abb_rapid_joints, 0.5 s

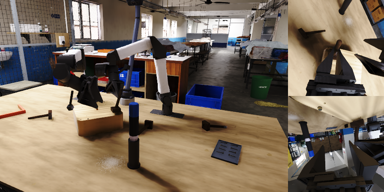R joints 31 48 45 61 28 -62, 442 87 914, -28 86 -42, -95 -32 -2, 74. L joints 57 10 100 73 133 -67, 338 136 929, 56 41 -73, 74 -63 21, 11. Camera 1135 604 1220, -88 -37 -30, -39 92 2
T_ROB_R: MoveAbsJ [31.3,47.7,45.0,61.0,27.7,-61.8], vmax, fine, tool0;
T_ROB_R: g_MoveTo 74.4;
T_ROB_L: MoveAbsJ [57.4,9.6,100.3,73.4,133.4,-67.0], vmax, fine, tool0;
T_ROB_L: g_MoveTo 10.9;

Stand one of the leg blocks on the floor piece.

T_ROB_L: MoveAbsJ [57.7,11.2,100.4,73.4,133.8,-66.4], vmax, fine, tool0;
T_ROB_L: g_MoveTo 0.9;
